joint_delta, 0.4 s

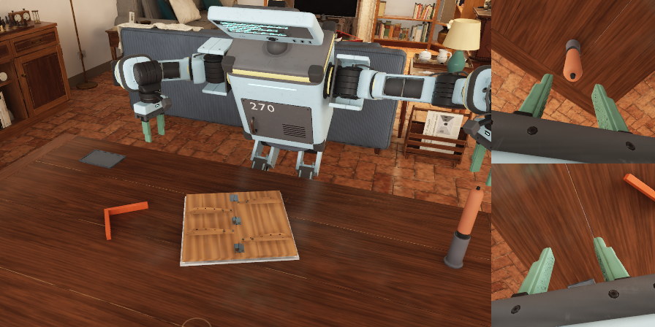R joints 113 68 -67 122 -84 105 -25, 422 -323 187, 0 1 -100, 99 -17 0, 54. L joints 142 67 -89 58 -93 111 -73, 499 622 281, 0 0 -100, -90 -44 0, 54. Torso joints 352. Base. Camera 1483 381 784, -82 -30 -50, -34 94 1

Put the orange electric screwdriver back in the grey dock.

done
